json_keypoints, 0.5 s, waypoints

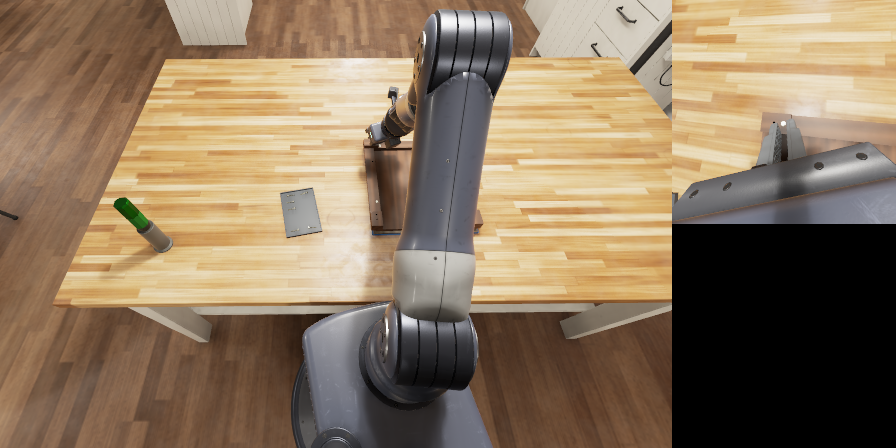R 653 -131 815, 51 8 -85, 16 -99 1, 11. Base. Camera 8 138 1481, 50 -11 -86, -22 -98 0
{"arm": {"points": [591.0, -140.8, 917.1, 650.3, -116.0, 814.5, 655.3, -146.6, 814.7]}, "base": [0.0, 0.0, 0.000]}

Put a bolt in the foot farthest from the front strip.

{"arm": {"points": [584.1, -126.9, 939.6, 638.4, -94.5, 836.4, 639.5, -125.2, 832.0]}, "base": [0.0, 0.1, 0.000]}
